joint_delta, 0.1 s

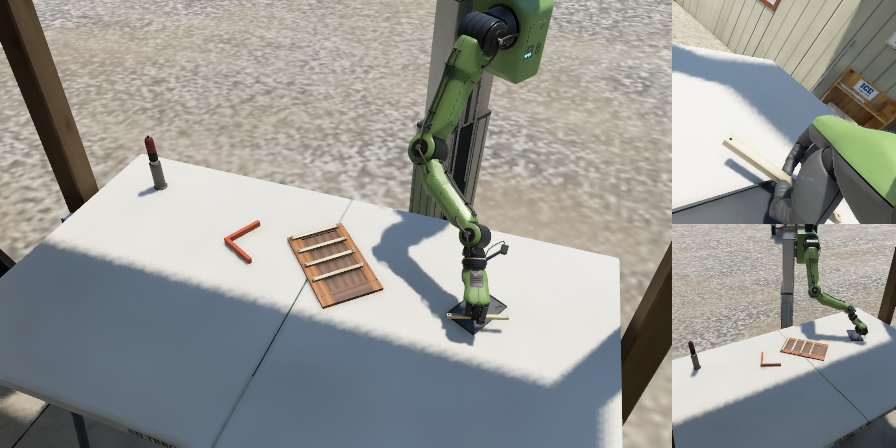R joints -1 35 70 -38 54, 459 -513 33, 11 -9 -99, 72 -68 15, 1, tips 18 35 106, 19 56 108, 7 44 64, -10 42 57. Torso joints 812. Base. Camera 994 -1402 1197, -60 47 -65, 62 78 -1

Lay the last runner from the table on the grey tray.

R504490488470495499t500504499i500496499m500500500r500499500
